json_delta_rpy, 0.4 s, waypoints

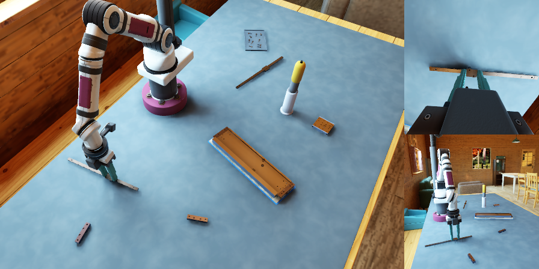R 63 -378 22, 2 1 -100, -99 -13 -2, 26. Camera 606 -670 946, -33 51 -80, 84 55 0

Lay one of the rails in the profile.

{"arm": {"position": {"x": 14.1, "y": 10.6, "z": 24.6}, "rotation": {"roll": 0.3, "pitch": 0.3, "yaw": -0.1}, "grip": 0.00}}
